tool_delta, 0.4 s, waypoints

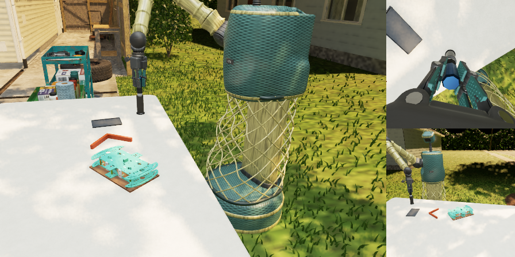R -285 423 1580, -2 100 1, 59 0 80, 26. Base. Camera 599, 1 40 92, 100 -3 0

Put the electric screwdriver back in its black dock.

R500500500500500500528 B500500500
